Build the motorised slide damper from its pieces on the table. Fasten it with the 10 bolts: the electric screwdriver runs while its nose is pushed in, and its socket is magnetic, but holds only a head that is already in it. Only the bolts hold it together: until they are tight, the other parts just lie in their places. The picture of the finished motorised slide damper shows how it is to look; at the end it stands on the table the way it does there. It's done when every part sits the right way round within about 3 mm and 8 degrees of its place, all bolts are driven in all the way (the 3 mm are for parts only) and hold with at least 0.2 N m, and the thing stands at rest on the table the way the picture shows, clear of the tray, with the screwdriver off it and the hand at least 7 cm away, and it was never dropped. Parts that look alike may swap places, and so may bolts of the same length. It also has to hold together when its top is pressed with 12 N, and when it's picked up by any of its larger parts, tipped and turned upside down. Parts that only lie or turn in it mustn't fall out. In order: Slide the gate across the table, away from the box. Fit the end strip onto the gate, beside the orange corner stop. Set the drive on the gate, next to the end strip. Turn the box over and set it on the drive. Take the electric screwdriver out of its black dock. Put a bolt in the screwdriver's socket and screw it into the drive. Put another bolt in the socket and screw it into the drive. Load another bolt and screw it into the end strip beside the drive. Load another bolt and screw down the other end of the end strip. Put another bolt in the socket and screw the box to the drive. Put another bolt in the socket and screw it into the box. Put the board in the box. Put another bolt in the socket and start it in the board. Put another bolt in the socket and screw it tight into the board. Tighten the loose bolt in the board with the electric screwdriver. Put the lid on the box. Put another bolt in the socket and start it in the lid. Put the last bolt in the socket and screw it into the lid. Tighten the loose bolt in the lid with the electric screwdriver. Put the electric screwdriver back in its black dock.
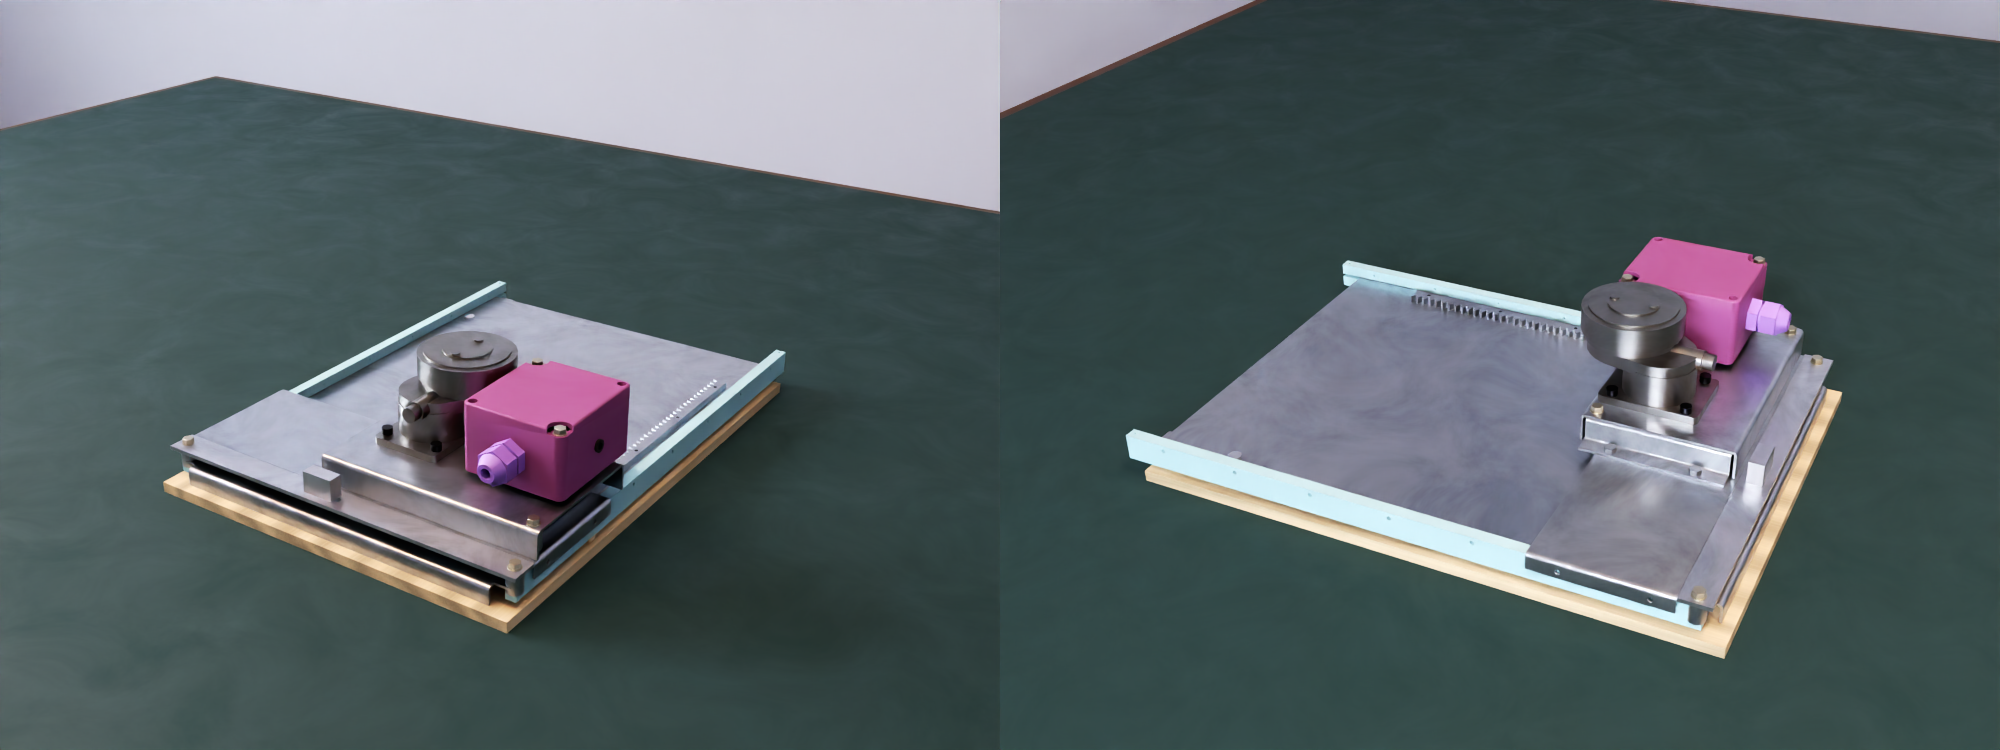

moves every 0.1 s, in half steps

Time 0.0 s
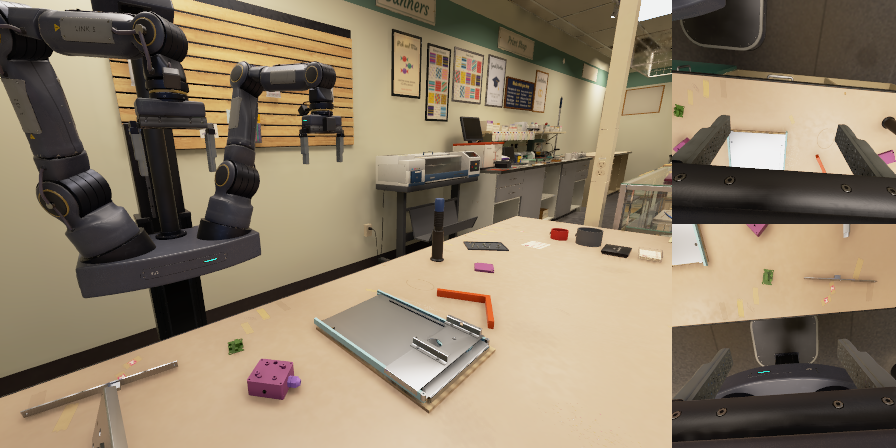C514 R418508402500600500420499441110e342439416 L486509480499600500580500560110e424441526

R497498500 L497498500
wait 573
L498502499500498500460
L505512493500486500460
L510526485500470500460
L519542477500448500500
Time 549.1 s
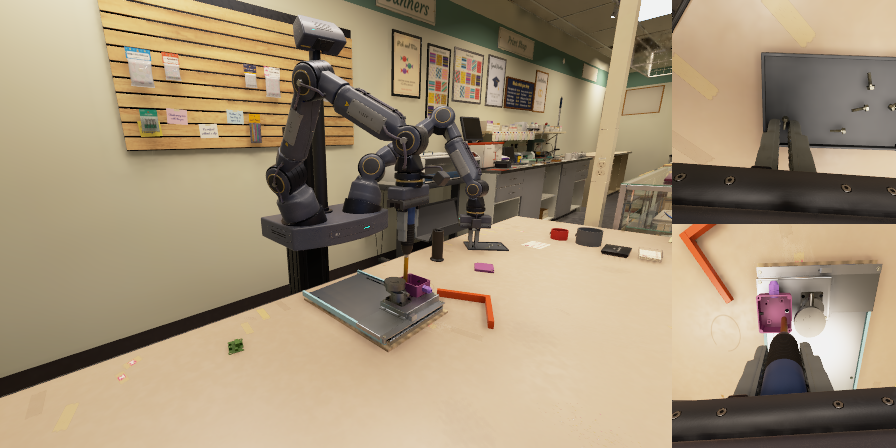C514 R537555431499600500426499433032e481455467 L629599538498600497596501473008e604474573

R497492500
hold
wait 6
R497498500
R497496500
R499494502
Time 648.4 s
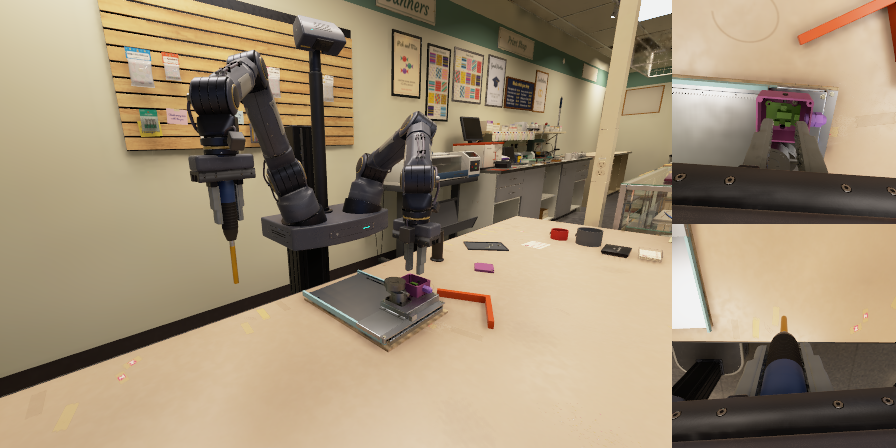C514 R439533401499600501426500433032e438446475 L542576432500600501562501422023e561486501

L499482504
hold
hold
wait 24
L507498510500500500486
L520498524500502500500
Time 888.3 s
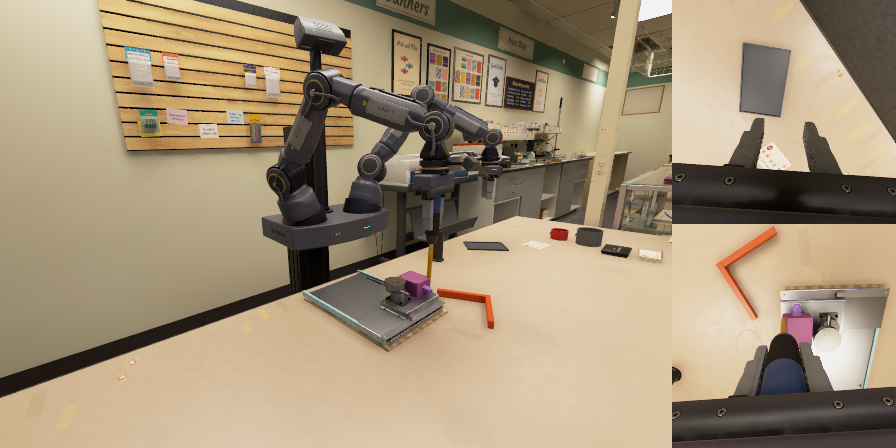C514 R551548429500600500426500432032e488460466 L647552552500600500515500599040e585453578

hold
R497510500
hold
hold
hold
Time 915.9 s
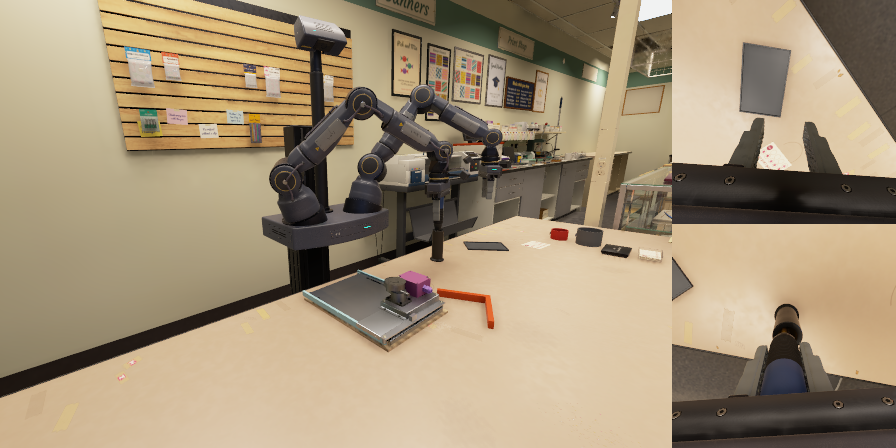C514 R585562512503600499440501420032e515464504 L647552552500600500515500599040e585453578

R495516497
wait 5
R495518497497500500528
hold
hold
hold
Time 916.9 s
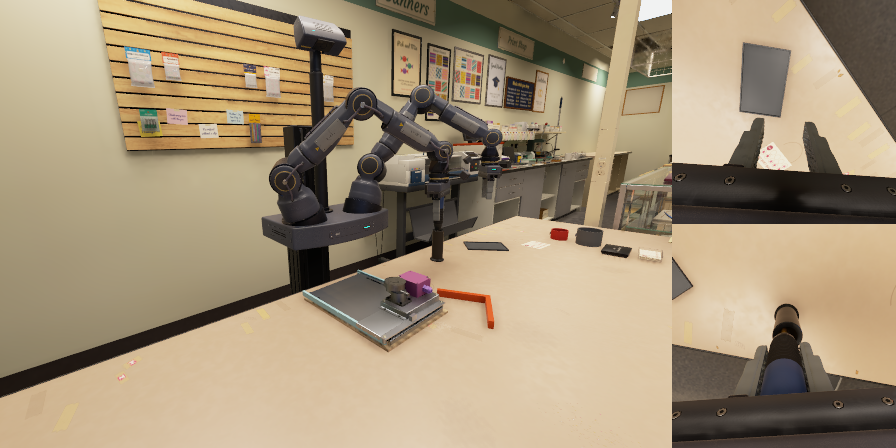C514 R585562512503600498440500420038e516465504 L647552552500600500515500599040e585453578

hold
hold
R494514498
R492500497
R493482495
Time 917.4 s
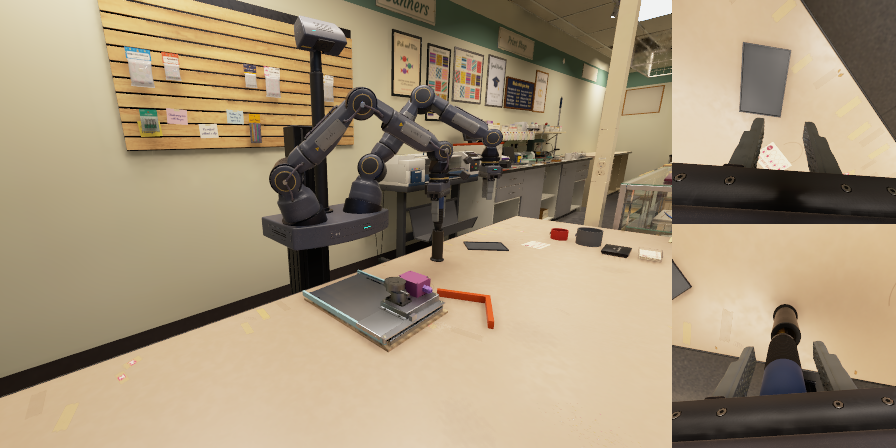C514 R584562512502600498440500420060e515465504 L647553552499600500515500599040e585453578

R495454497
R496428499
R496414502
R498414503
R498420503
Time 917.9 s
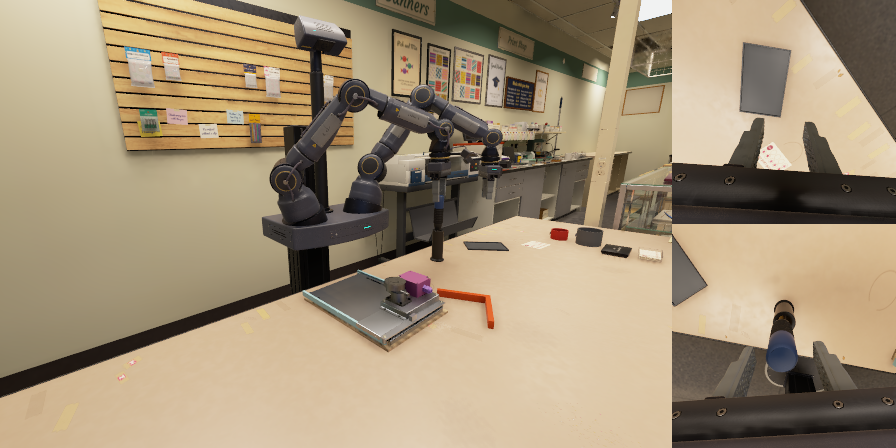C514 R584543512502600498440500420060e510459504 L647552552500600500515500599040e585453578

R497432500
R497452498
R498468499
R497484500
R497494500
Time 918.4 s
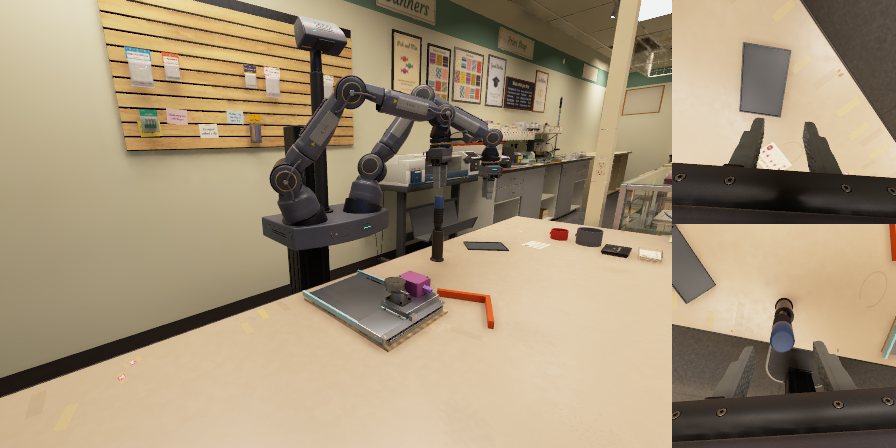C514 R584534511502600498440499420060e507456504 L647552552500600500515500599040e585453578

R497498500
hold
hold
hold
hold
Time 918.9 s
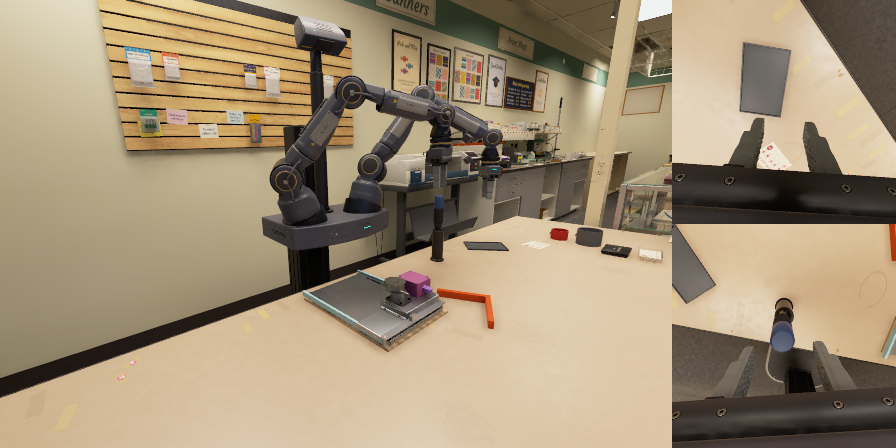C514 R584534511502600498440499420060e507456504 L647552552500600500515500599040e585453578

hold
hold
hold
hold
hold
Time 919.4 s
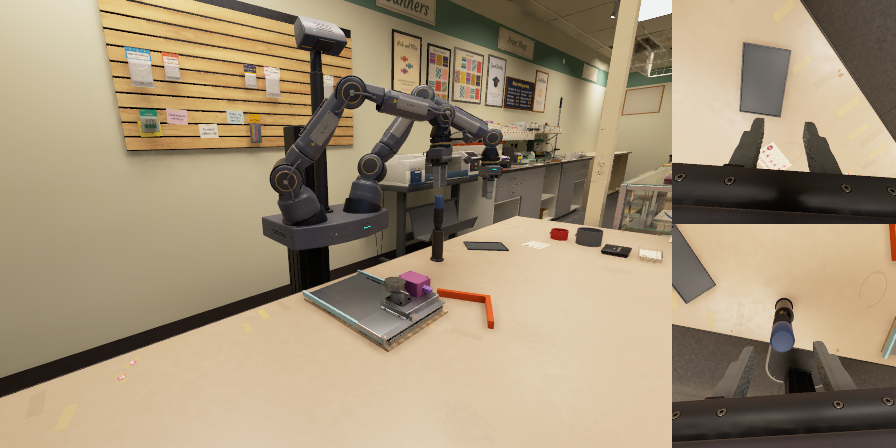C514 R584534511502600498440499420060e507456504 L647552552500600500515500599040e585453578

done
